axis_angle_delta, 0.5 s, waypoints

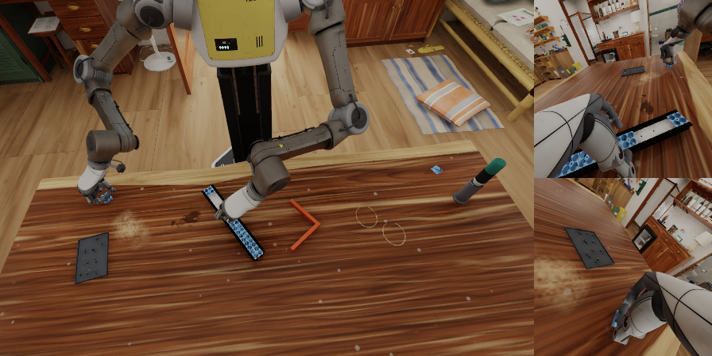R 419 -536 26, -7 -2 -100, 61 -80 -3, 0, tips 18 41 123, 20 59 124, 7 49 68, -11 47 60. L 545 -86 73, -28 -18 -94, -54 84 0, 24, tips 15 -23 122, 17 -79 124, 7 -47 80, -11 -44 71. Base. Camera 975 4 869, -56 4 -83, 10 99 -2

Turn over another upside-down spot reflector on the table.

right position: 0.8 -0.7 0.0; rotation: -0.58 0.81 0.04 11.1; thumb: 0.3 0.8 -0.3; index: 0.1 -0.9 -0.5; middle: 0.0 -0.1 0.1; ring: 0.0 0.0 0.0
left position: 0.0 0.0 0.0; gripper: 2.4; thumb: -0.1 0.0 0.0; index: 0.0 0.0 0.0; middle: 0.0 0.0 -0.1; ring: 0.0 0.0 0.0
base: 0.0 0.0 0.0
